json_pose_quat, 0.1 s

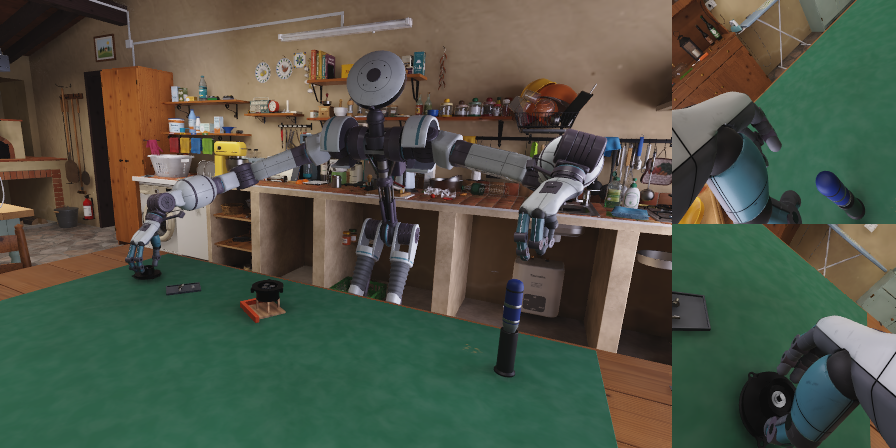R 764 -641 50, 0 0 -100, 98 17 0, 58, tips 21 19 153, 33 97 154, 9 97 155. L 752 657 302, 0 0 -100, -94 34 -1, 36, tips 22 -19 142, 23 -97 143, 9 -54 93. Base. Camera 1669 665 531, -86 -46 -21, -48 88 2
{"right": {"position": [0.764, -0.641, 0.050], "rotation": [0.002, 0.643, 0.766, -0.001], "gripper": 0.058, "thumb": [0.021, 0.019, 0.153], "index": [0.033, 0.097, 0.154], "middle": [0.009, 0.097, 0.155]}, "left": {"position": [0.752, 0.657, 0.302], "rotation": [0.001, -0.572, 0.820, -0.002], "gripper": 0.036, "thumb": [0.022, -0.019, 0.142], "index": [0.023, -0.097, 0.143], "middle": [0.009, -0.054, 0.093]}, "base": [0.000, 0.000, 0.000]}

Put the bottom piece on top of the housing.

{"right": {"position": [0.764, -0.642, 0.043], "rotation": [0.003, 0.643, 0.766, -0.001], "thumb": [0.022, 0.019, 0.153], "middle": [0.009, 0.098, 0.154]}, "left": {"middle": [0.009, -0.054, 0.092]}}
